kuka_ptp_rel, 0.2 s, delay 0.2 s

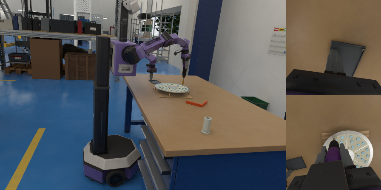R joints 120 -7 48 49 -20 -87 69, 635 7 230, 18 -1 -98, -3 -100 0, 35. L joints 122 70 36 108 -66 -76 -33, 450 377 29, 0 0 -100, 100 5 0, 0. Torso joints 685. Base. Camera -311 -1701 523, 30 91 -29, 95 -29 8

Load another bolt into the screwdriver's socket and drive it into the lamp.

R: PTP_REL {A1 -0.51, A2 -0.34, A3 -0.05, A4 -0.86, A5 0.06, A6 -0.23, A7 -0.18}
R: GRIP(0.1)
L: PTP_REL {A1 -0.80, A2 -0.92, A3 0.23, A4 -1.19, A5 0.43, A6 0.77, A7 -0.80}
